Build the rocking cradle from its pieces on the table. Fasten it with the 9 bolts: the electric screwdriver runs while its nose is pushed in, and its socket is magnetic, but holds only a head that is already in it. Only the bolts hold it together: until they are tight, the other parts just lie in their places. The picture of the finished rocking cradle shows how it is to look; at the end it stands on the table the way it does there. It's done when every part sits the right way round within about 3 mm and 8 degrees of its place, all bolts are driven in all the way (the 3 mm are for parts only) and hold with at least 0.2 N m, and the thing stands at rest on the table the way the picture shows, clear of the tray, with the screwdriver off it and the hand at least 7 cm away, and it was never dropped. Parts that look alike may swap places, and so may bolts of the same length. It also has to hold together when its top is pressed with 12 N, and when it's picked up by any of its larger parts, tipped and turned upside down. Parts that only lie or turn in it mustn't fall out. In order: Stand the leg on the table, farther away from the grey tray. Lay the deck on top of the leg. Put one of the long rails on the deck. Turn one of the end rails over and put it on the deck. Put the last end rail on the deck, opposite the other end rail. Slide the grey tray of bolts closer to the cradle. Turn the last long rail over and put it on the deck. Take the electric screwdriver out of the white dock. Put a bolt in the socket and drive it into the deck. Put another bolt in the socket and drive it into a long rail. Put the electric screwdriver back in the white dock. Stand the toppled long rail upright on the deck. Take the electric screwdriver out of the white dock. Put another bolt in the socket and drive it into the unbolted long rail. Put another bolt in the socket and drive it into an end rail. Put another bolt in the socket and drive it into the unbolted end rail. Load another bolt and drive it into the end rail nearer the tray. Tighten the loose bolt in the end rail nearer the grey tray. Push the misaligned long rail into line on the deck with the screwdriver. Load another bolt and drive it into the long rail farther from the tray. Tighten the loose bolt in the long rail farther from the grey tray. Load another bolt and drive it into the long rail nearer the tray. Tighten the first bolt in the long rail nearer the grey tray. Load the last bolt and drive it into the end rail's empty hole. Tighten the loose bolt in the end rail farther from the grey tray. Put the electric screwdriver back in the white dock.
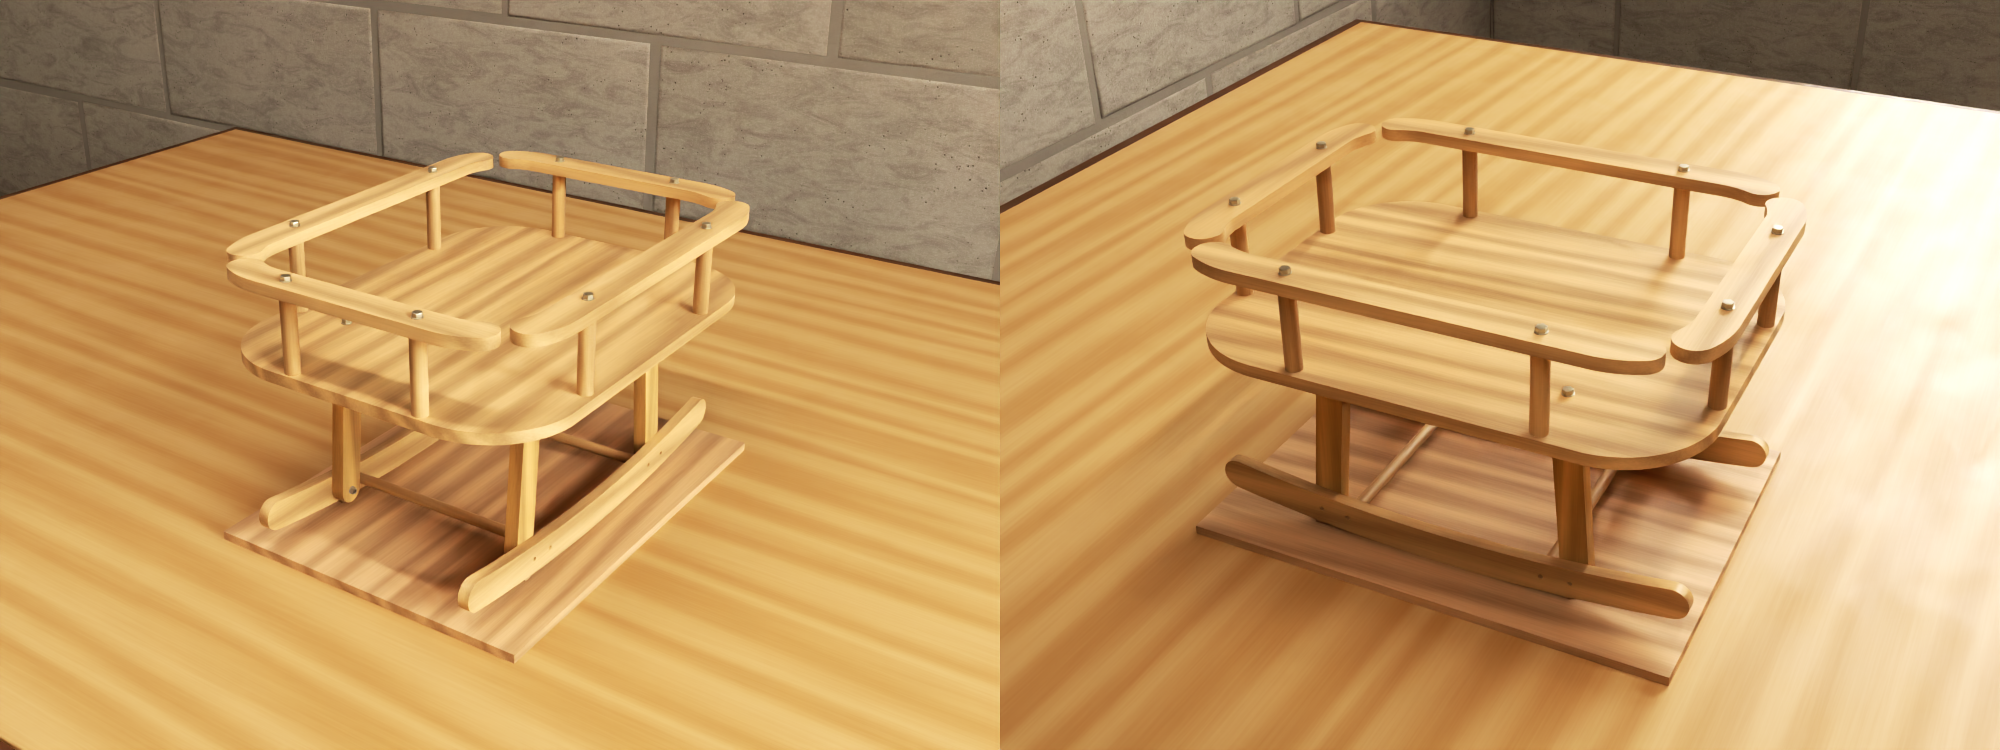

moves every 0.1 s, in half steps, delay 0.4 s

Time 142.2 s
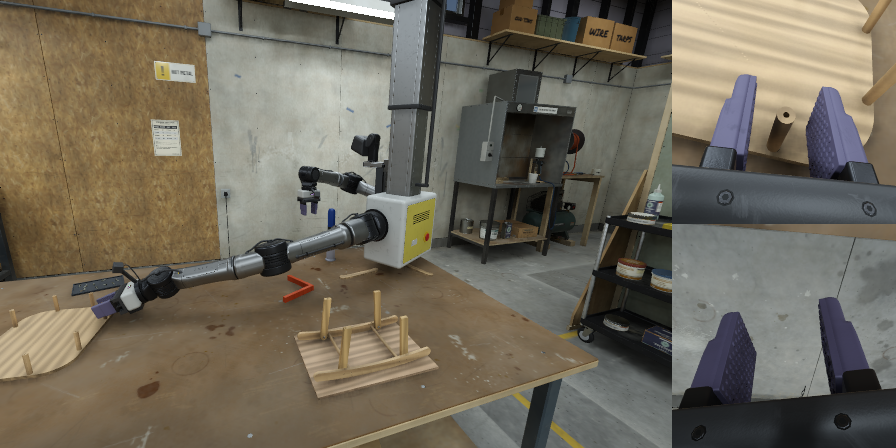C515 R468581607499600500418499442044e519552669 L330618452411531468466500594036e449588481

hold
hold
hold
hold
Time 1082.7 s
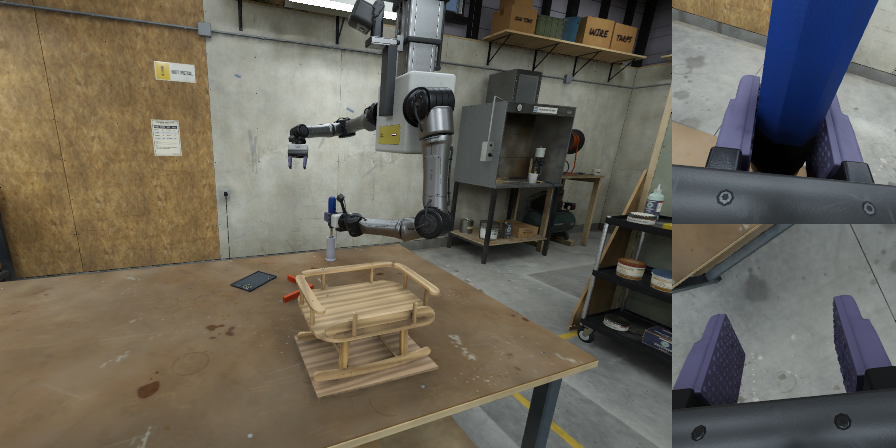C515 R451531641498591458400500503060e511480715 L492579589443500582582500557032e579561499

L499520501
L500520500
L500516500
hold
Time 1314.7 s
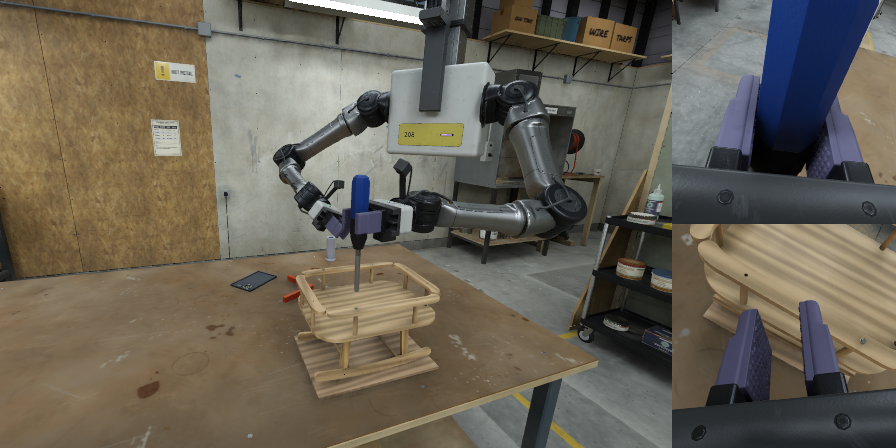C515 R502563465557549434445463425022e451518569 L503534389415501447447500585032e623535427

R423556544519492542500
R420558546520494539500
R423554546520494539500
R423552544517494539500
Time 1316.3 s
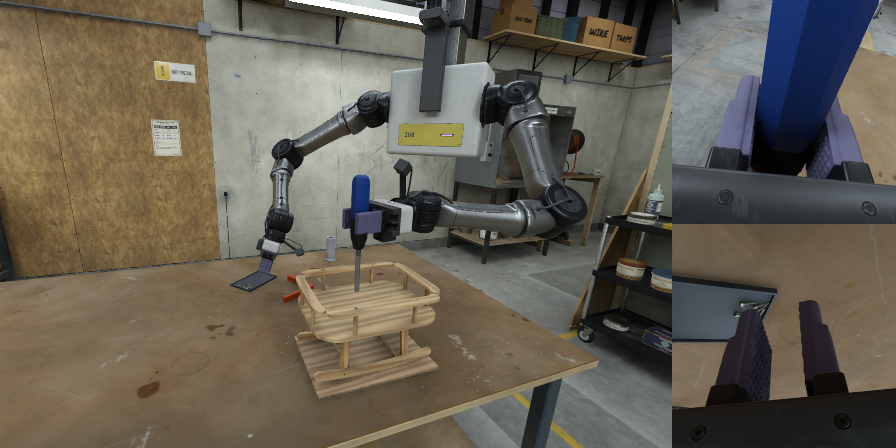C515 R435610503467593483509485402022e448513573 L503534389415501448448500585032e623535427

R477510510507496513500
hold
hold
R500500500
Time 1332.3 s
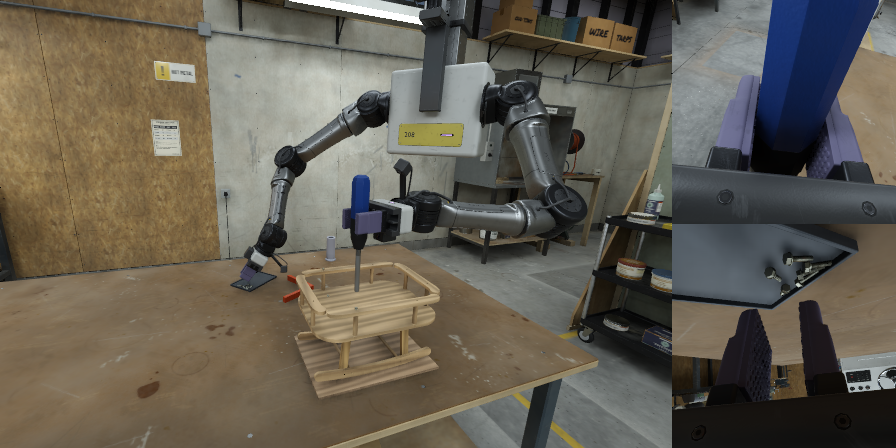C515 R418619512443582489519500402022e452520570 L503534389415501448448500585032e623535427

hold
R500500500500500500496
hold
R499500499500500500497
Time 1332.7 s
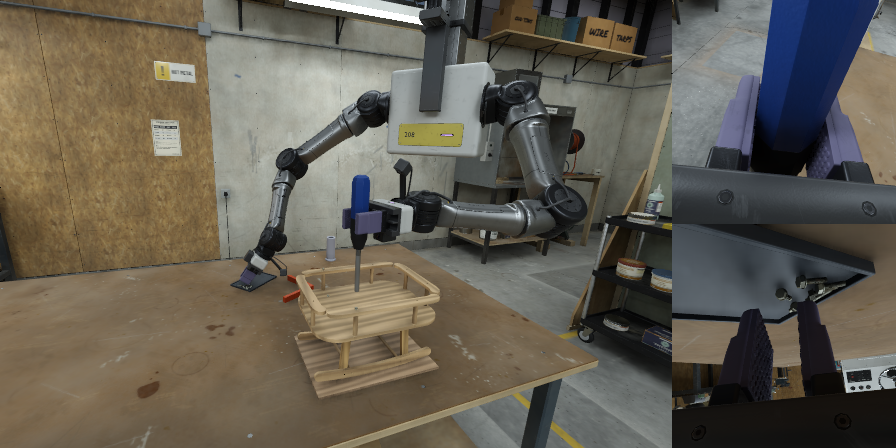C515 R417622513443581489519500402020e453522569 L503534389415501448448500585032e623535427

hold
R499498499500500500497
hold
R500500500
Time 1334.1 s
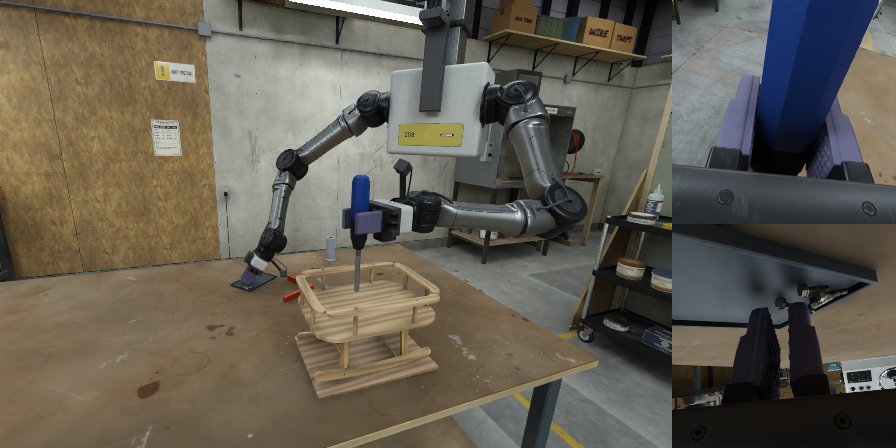C515 R417624513443582489519500402010e454523569 L503534389415501448448500585032e623535427

hold
hold
hold
hold
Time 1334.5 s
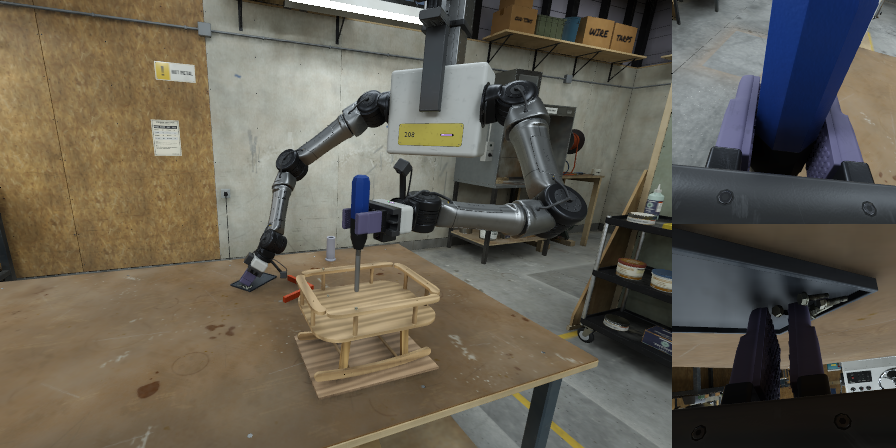C515 R417625513443582489519500402010e454523567 L503534389415501448448500585032e623535427

hold
hold
hold
hold
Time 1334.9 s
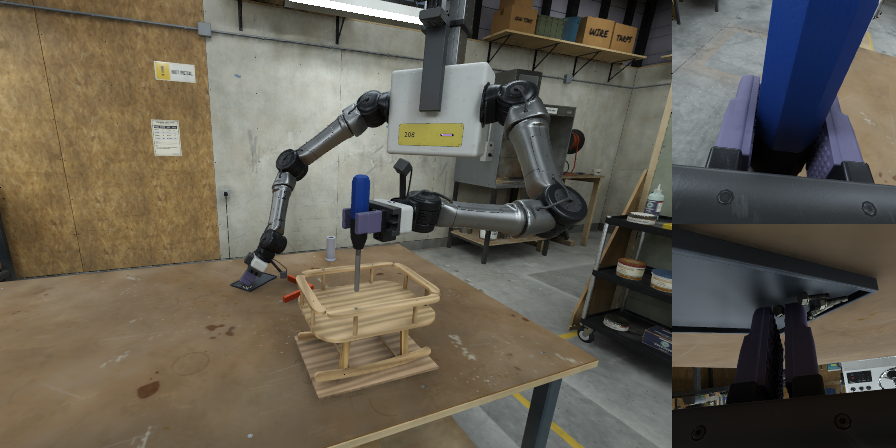C515 R417625513443582489519500402006e454523567 L503534389415501448448500585032e623535427

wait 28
R500492500500502500500
R501486501
R500488506500508500500
R500496511500516500500
R503500519500524500500
R508500523500528500500
R508500523500526500500
R505500517500520500500
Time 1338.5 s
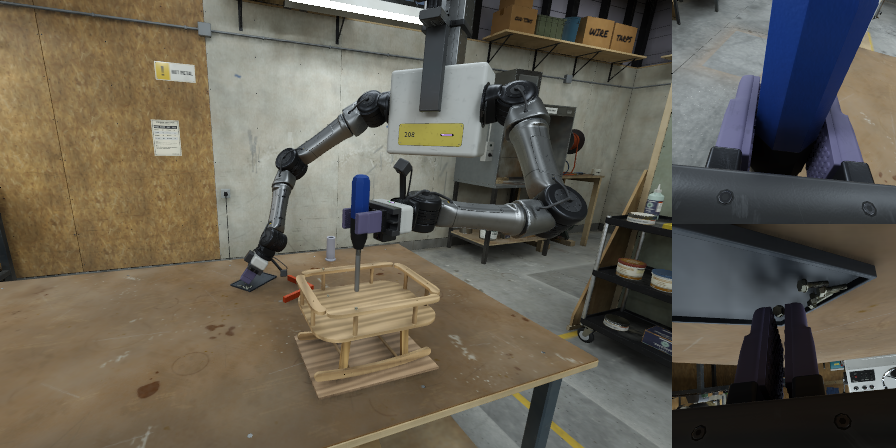C515 R417623513443581489518500402006e453522569 L503534389415501448448500585032e623535427

R504506510500510500500
R501510504500504500508
R501508501
hold
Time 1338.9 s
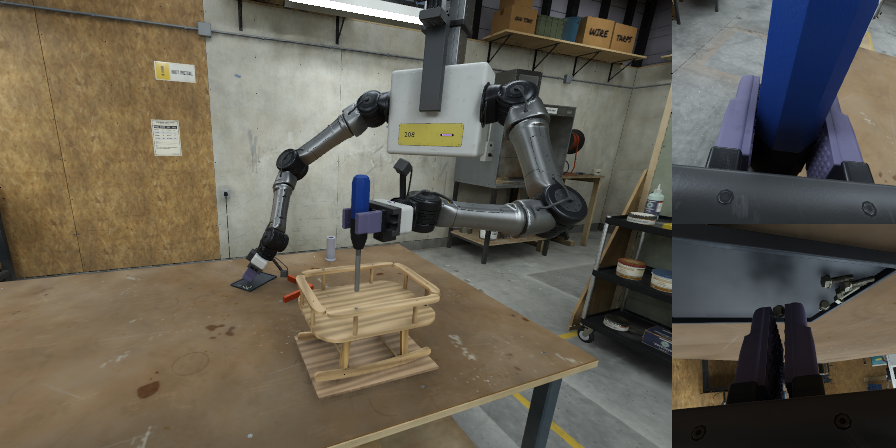C515 R418622518442582501498500400006e454523570 L503534389415501448448500585032e623535427

hold
R499498499500500500508
R499486499500500497500
R499474499500500494500
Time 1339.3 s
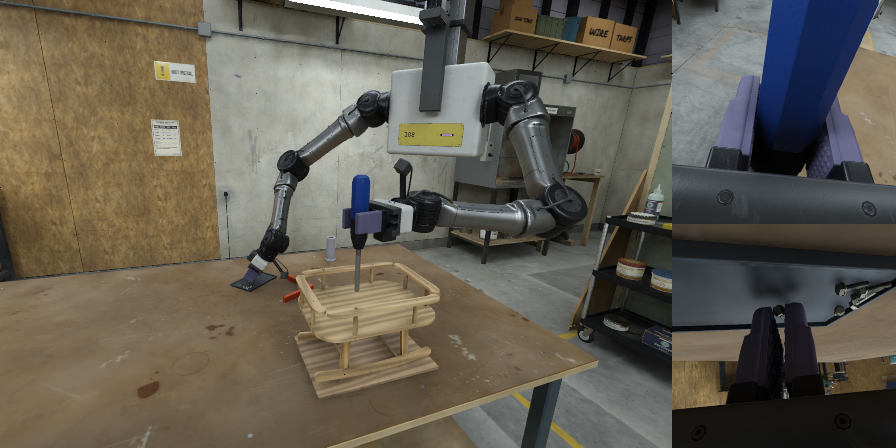C515 R419624519442582504493500400009e455524569 L503534389415501448448500585032e623535427

R496478498500496489500
R497494497499492479500
R500502497500490470500
R500502497501490466500
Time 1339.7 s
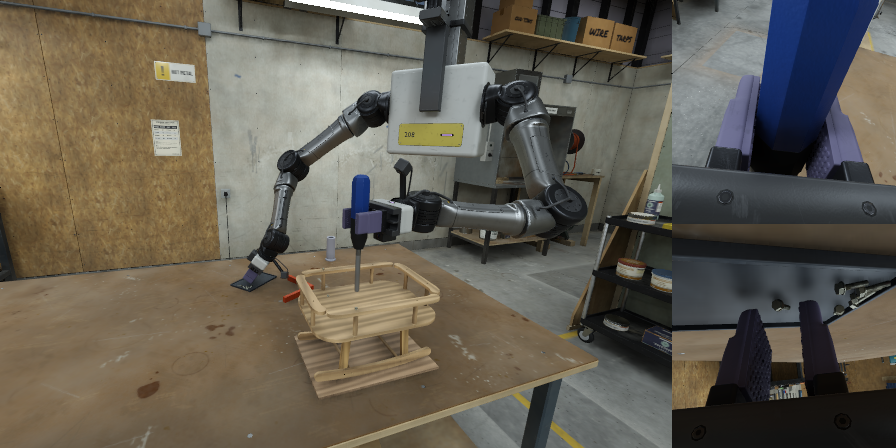C515 R419624519442582504493500400022e454523570 L503534389415501448448500585032e623535427

R497502497501490466500e484478488
R499502496500490467500
R500500497500490467500
R501500499500490467500
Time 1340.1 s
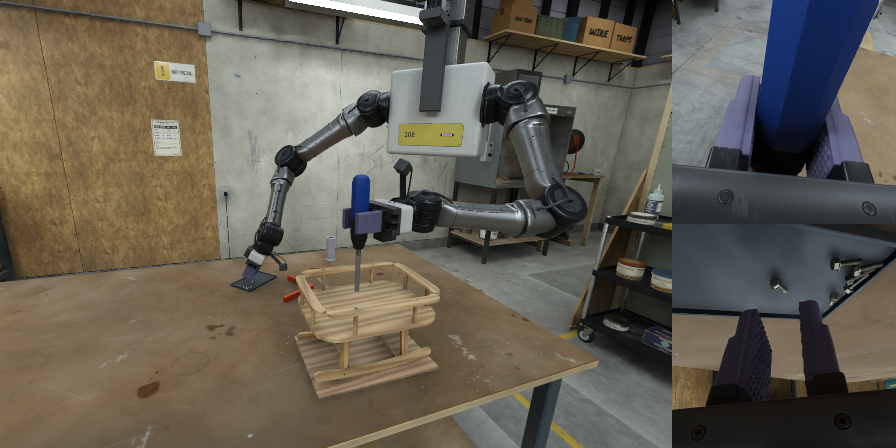C515 R419621519455589502498501400022e452519571 L503534389415501448448500585032e623535427

R499500499501492475500
R500500497501496483500
R501502499499498490500
hold
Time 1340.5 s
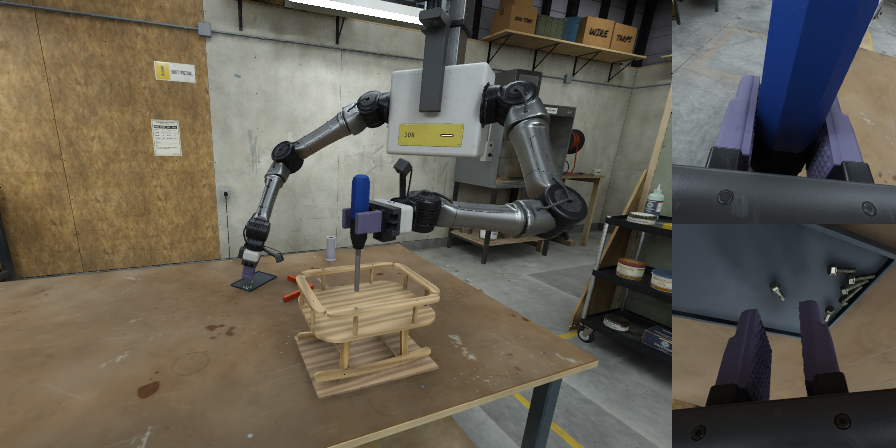C515 R419621518478598500506501400022e449515569 L503534389415501448448500585032e623535427

hold
hold
hold
hold
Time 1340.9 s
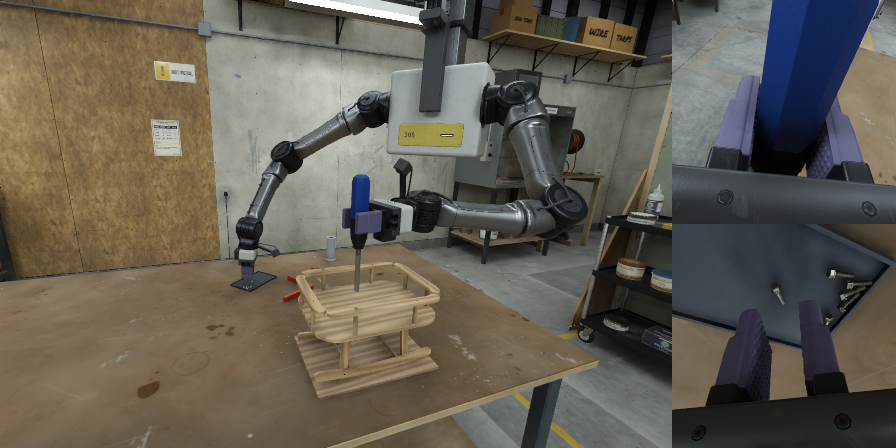C515 R419621518492600499509500400022e449515567 L503534389415501448448500585032e623535427

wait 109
R499502499500498500497
R496506498500492500496
R494512497500486500508
R493516495500480500500
R492518497500480500497
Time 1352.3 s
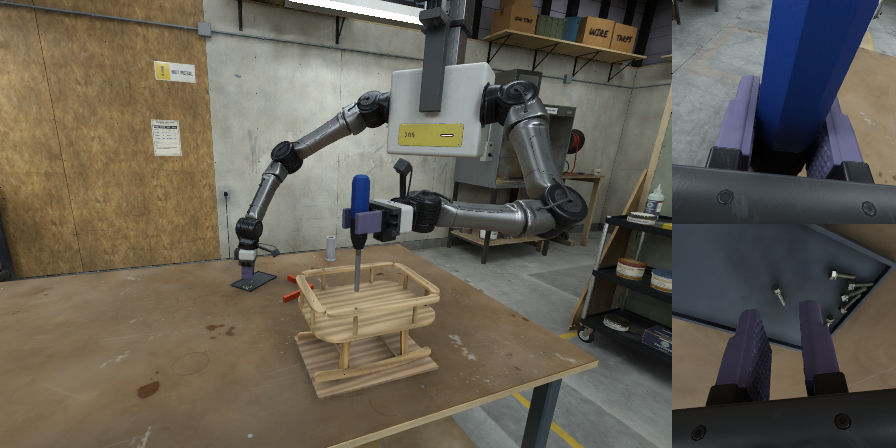C515 R419621518492600499510499400022e449515567 L503534389415501448448500585032e623535427

R494516500500488500500
R497514500500494500500
R499512499
R500510497501498501497
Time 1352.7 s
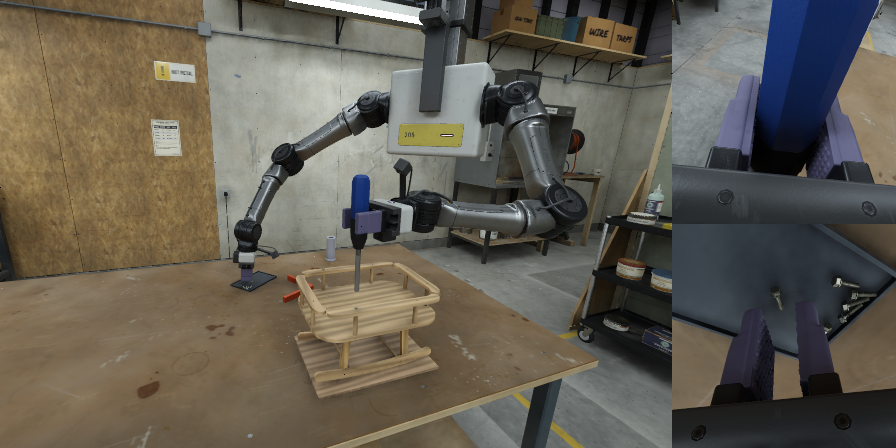C515 R417624518493600498521499402018e450517565 L503534389415501447447500585032e623535427

hold
R501502499500500500497
hold
R500502500500500500497
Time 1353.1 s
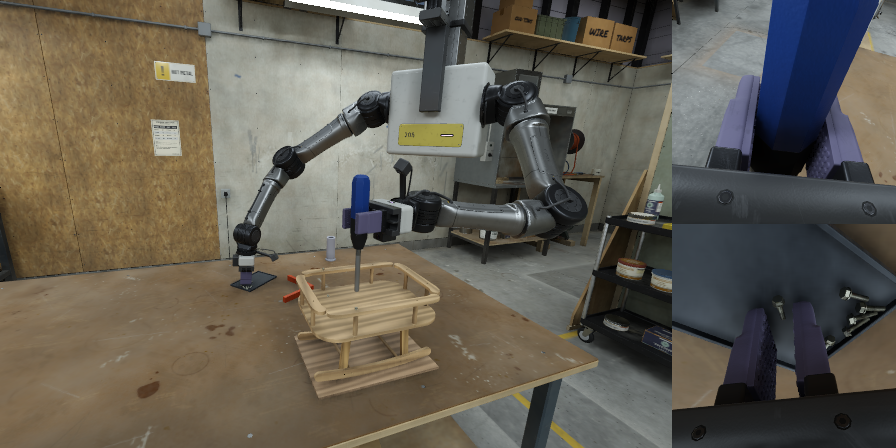C515 R417627518493600498525500403012e451520563 L503534389415501448448500585032e623535427

hold
hold
hold
hold
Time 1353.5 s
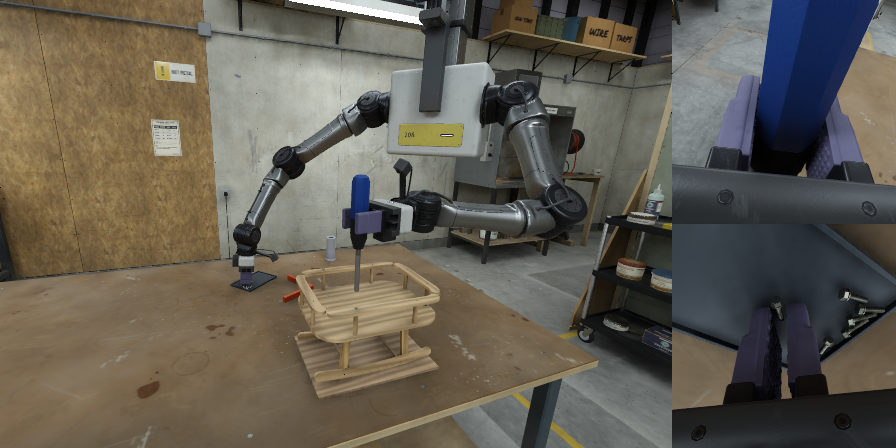C515 R417627518493600498526500403009e451520563 L503534389415501448448500585032e623535427

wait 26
R500496500 L500492503
R497480500 L499474514
R500462497496504498500 L496458531
R509450495488512492500 L491454558
R527446488481522485500 L487462580
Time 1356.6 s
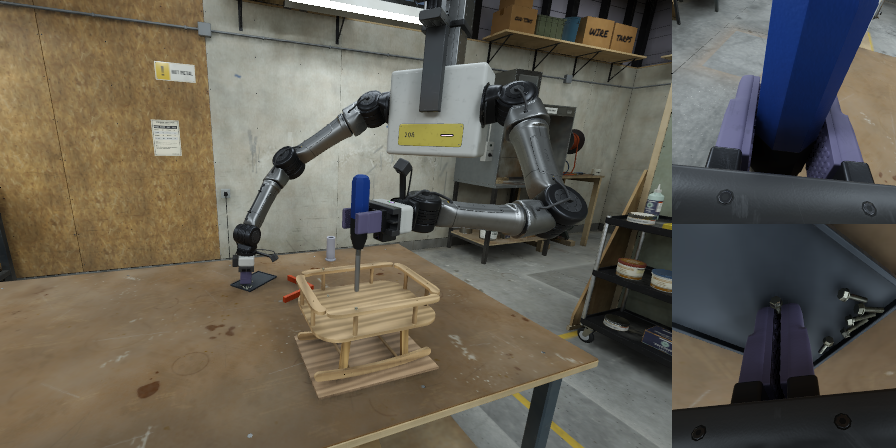C515 R417627518493600498526500403003e451520563 L503534389415501447447500585032e623535427

R553446478473532476500e489460551 L485470593500502500500
R574448468466538469500 L485478596
R584454464466538466500 L485484598499502501500
R589460464469536463500 L486494603
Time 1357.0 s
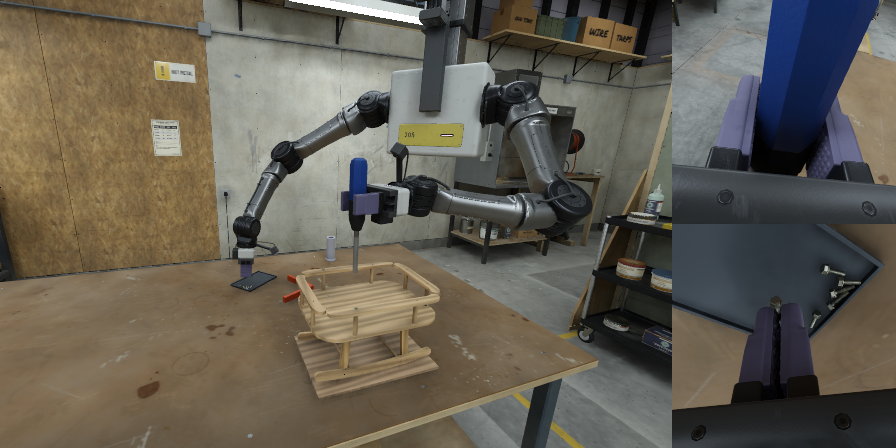C515 R418619517496600492520493402003e449515568 L502526398415501447447500585032e623532424

R591462463470534462500 L487496601500502500500
R591464460472532461500 L486496600
R591466457473530459500 L483498600500502500500
R589468458476528457500 L480502600
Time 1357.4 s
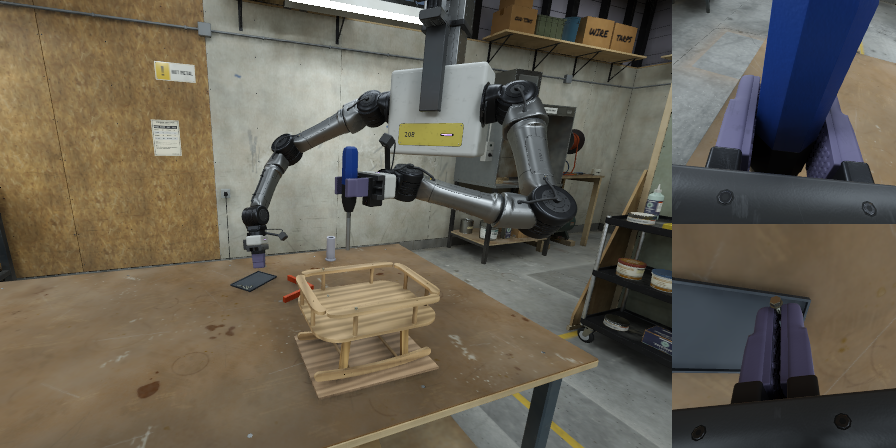C515 R434608510513594469490470405003e447508579 L499522419414501449449501586032e619535428

R589468458479528457500 L483508600
R589468458481526455500e521528514 L485512598500502500500
R588468460479522454500 L485516596
R588468460481520452500 L485522593500502500500
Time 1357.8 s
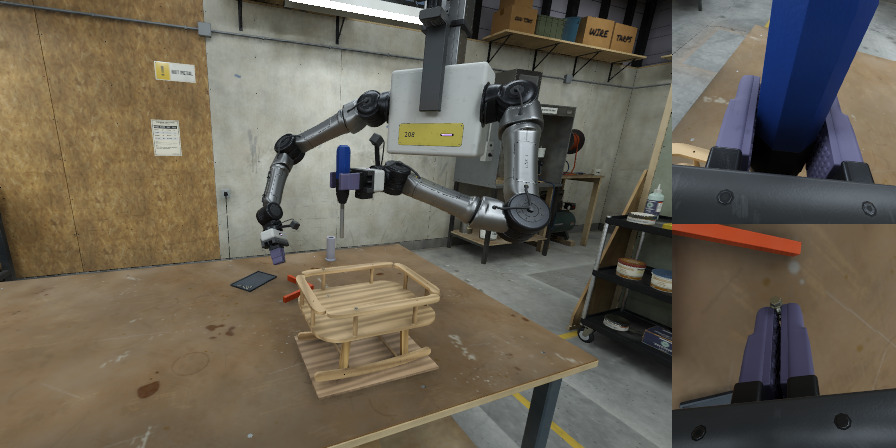C515 R451601503526582449462460417003e449508585 L496521438414501449449501586032e611542437

R587464461482518451500 L486530589500502500500
R582458460484516450500 L487536574
R578452461484512450500e553560514 L490540548500502500500
R567450463486510453500e559560514 L495532524
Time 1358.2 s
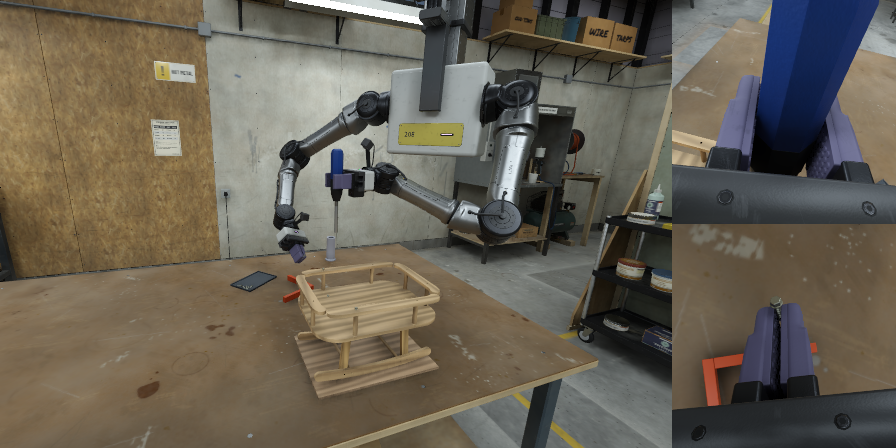C515 R472593493540559430432468434003e454514589 L492525462413501450450501587032e604548449

R547458471490506463500e551546511 L500516508
R525468480492504477500
R506484492496502490500
R500496497
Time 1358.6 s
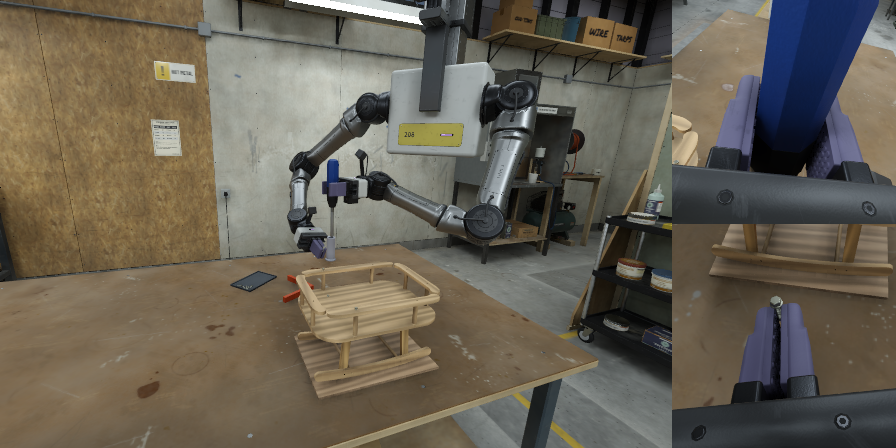C515 R489584485549533420417489445003e464526592 L490533476413501451451501587032e600552460

hold
hold
hold
hold
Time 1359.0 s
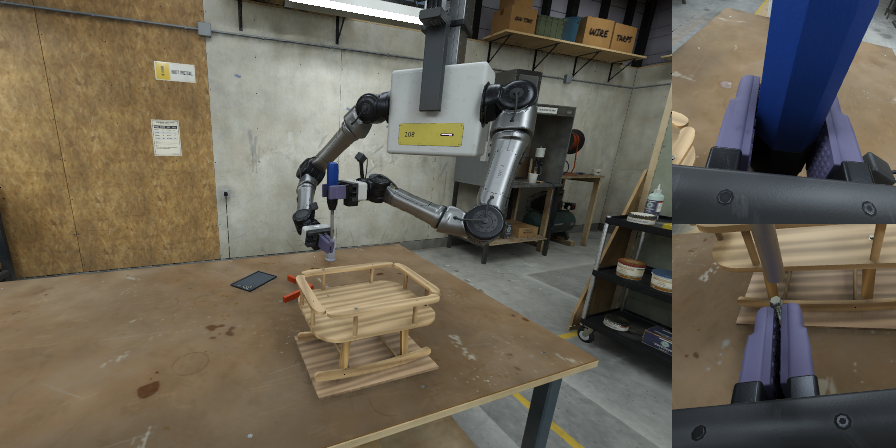C515 R494578481551522417415500447003e471532593 L490534477412501452452501588032e601552461

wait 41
R500496497
R502492490499500499500
R502490487496500498500
R502488490
R499486496499500499500
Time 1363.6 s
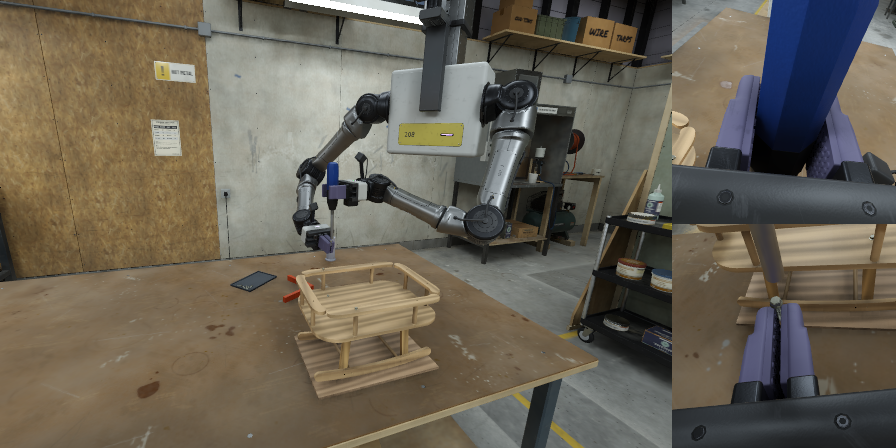C515 R494579481551522417415500447003e471532593 L490534477412501452452501588032e601552461

R497486500
R497486500
R499484499 L500504500
R499488499
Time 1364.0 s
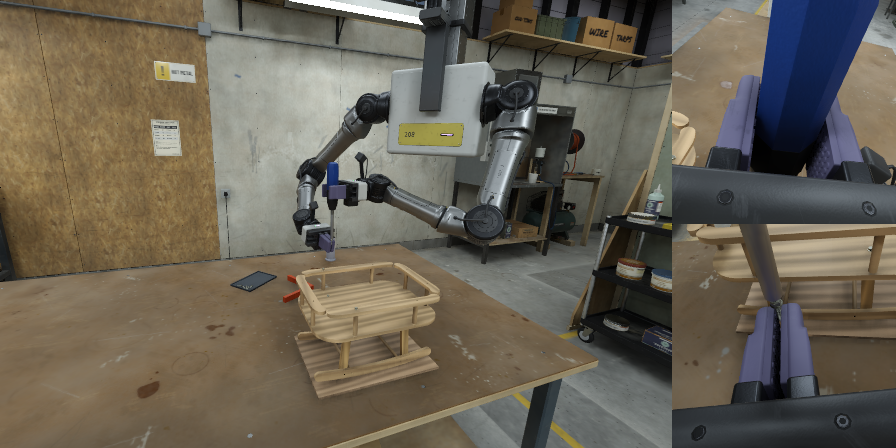C515 R495577479551520417415499447003e471533592 L490534476412501452452501588032e601552461

R499490499
R500494497493500495500
R502494493483500491500e544538503
R505496493477500486500e566556501
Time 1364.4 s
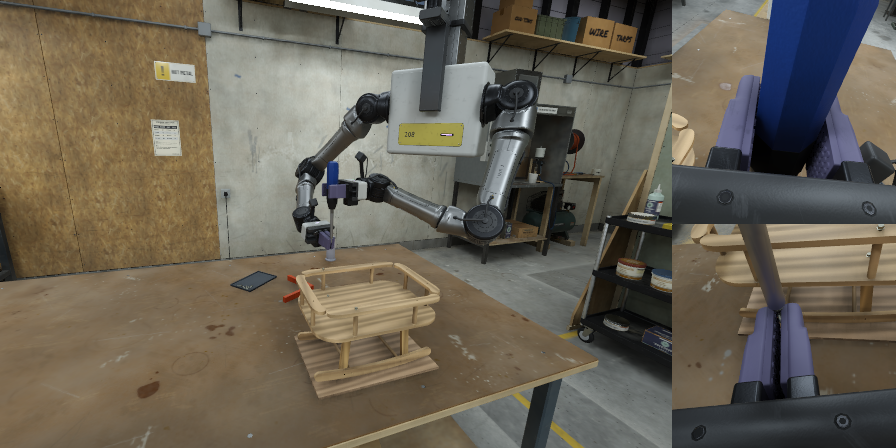C515 R495574479551521417415500447003e469531592 L490533477412500452452501588032e600552461

R503496494477500486500e571556497
R502494496482500489500
hold
R499500499
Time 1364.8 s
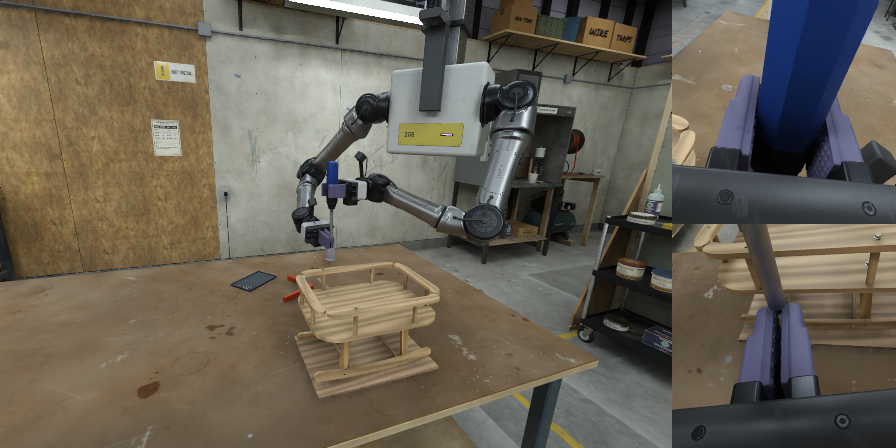C515 R494574479552515416415500447003e473535592 L490533476413500451452502587032e600552461

R500506500e514510498
R500504500
hold
R499498499499500499497
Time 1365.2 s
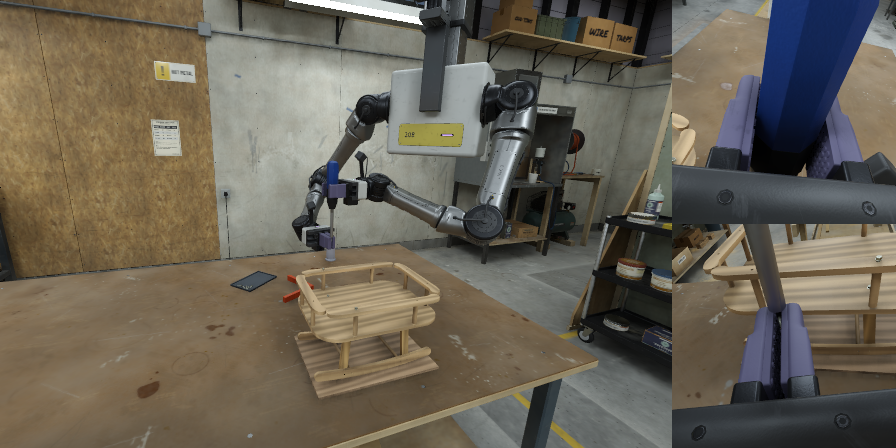C515 R495573478552501415415500448003e483543592 L490533477413500452452501587032e600552461

hold
R500498500
R500498500500500500508
R500498500500500500490
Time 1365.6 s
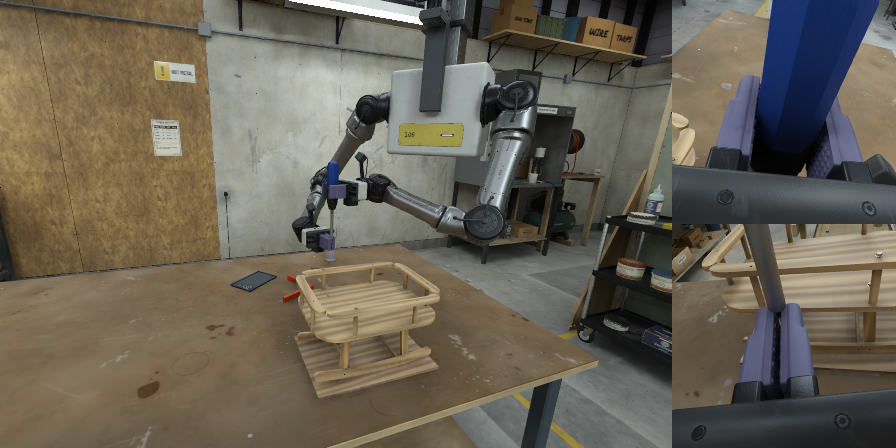C515 R495575478553501415415499447002e485544592 L490534476412500452452501588032e600553461

hold
R500498500
R499498499500500500508
hold
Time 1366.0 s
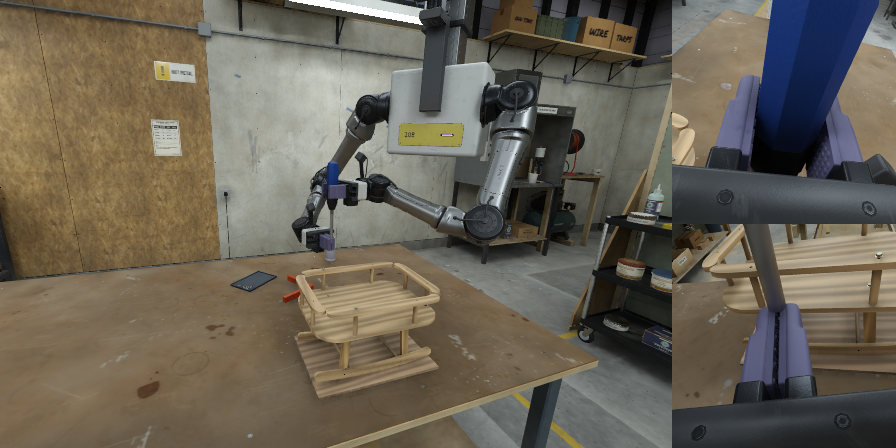C515 R495575478553500415415500447001e485544592 L490534477412500452452501588032e600553461

hold
R500498500499500499490
R500498500499500499508
hold
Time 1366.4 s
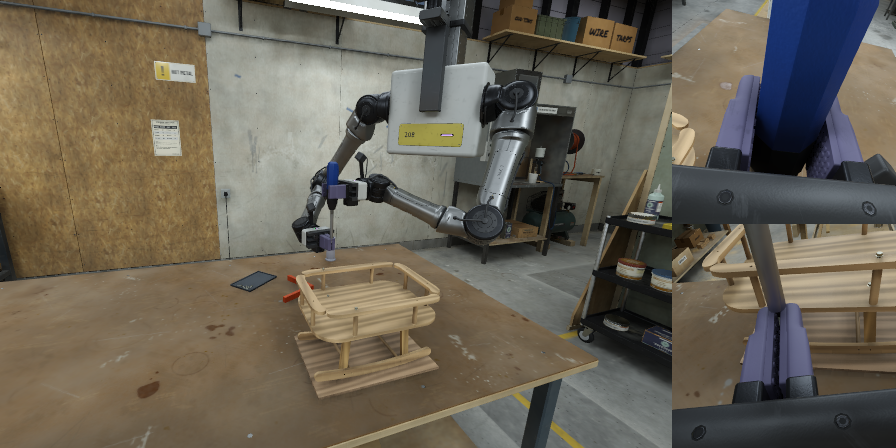C515 R495575478553501415415500447001e485544592 L490534477412500452452501588032e600553461

hold
hold
hold
hold
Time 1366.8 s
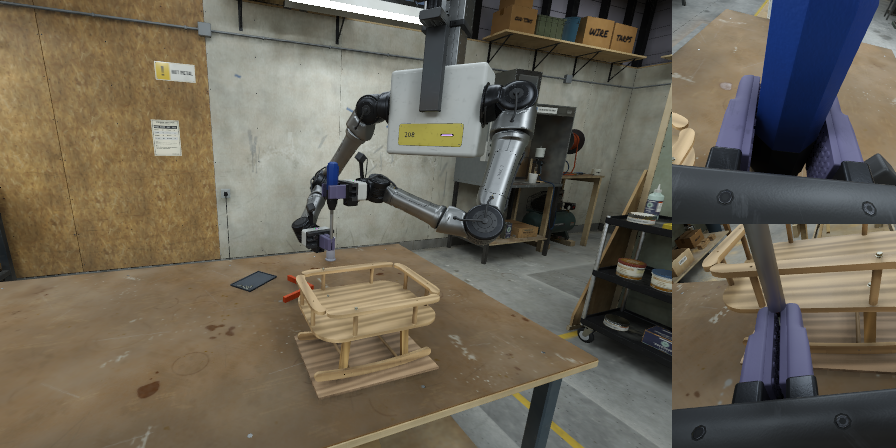C515 R495575478553501415415500447002e485544591 L490534477412500452452501588032e600553461

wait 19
R497500500
R497502500
hold
hold
hold
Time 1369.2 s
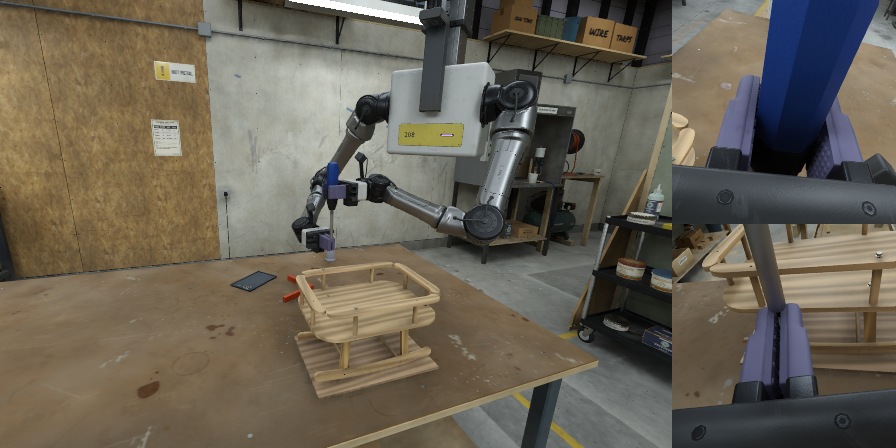C515 R495575478553501415415500447002e485544591 L490534477412500452452501588032e600553461

hold
hold
hold
hold
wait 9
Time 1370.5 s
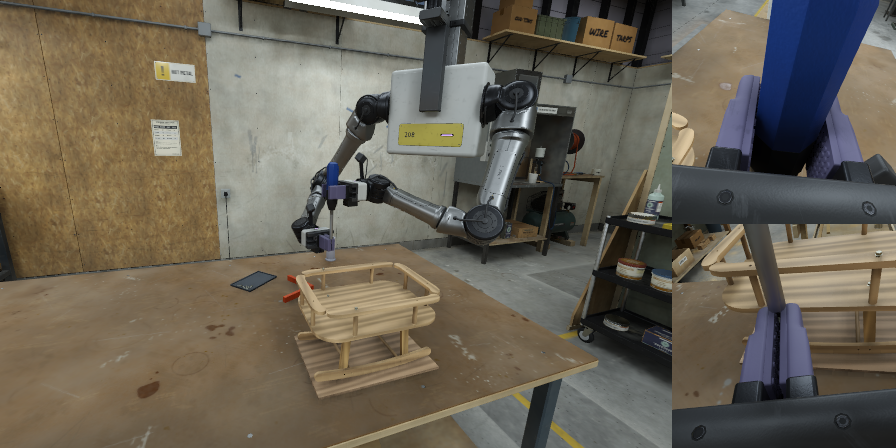C515 R495575478553500415415500447002e485544591 L490534477412500452452501588032e601553461

hold
hold
hold
hold
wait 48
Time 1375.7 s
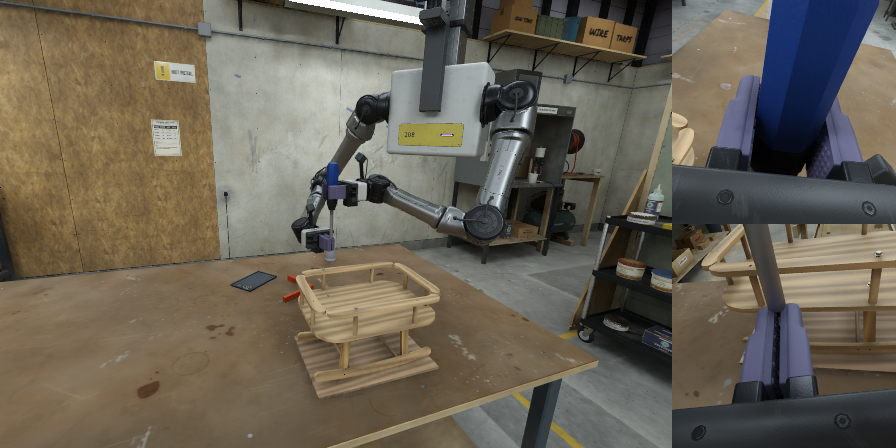C515 R495575478553500415415500447002e485544591 L490534477412500452452501588032e601553461

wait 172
R500502500500500500520
hold
hold
hold
hold
hold
R497500503
R491502511
